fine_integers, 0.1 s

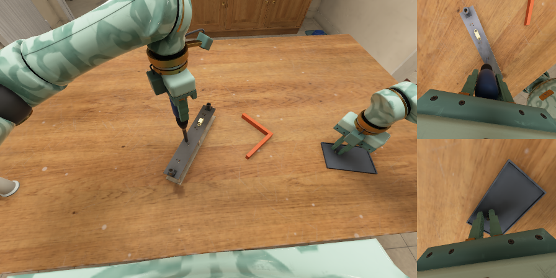R 417 -455 18, -1 0 -100, -82 -57 1, 13. L 463 38 199, 0 -1 -100, -91 -41 0, 37. Base. Camera 172 -6 515, 54 -5 -84, -8 -100 0
41714,-45490,1756,27761,-14617,-57,1300,46337,3793,19918,26354,-16984,38,3665,0,0,0

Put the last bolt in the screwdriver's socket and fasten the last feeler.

41839,-45613,1598,28102,-14022,62,1000,46391,3776,19967,26351,-16983,43,2666,21,-20,0
